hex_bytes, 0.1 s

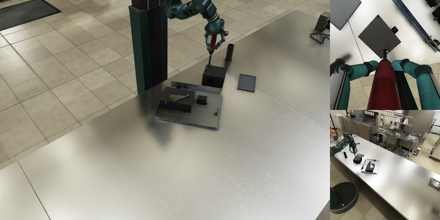R 249 718 1233, 0 100 0, -100 0 2, 28, tips 0 -23 151, 19 11 152, -19 11 152. Base. Camera 932, 0 69 72, 100 0 0

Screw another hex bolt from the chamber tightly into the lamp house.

8017F980E800800800E85800800800800800800800800800800800800
